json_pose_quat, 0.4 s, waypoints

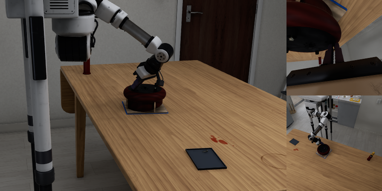R 558 321 876, -35 56 -75, -85 -53 -1, 6. Base. Camera 24 -1277 1347, 32 90 -29, 94 -33 3
{"arm": {"position": [0.558, 0.321, 0.876], "rotation": [0.174, -0.819, 0.452, 0.308], "gripper": 0.006}, "base": [0.000, 0.000, 0.000]}

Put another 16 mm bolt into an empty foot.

{"arm": {"position": [0.556, 0.319, 0.875], "rotation": [0.172, -0.820, 0.453, 0.306]}}
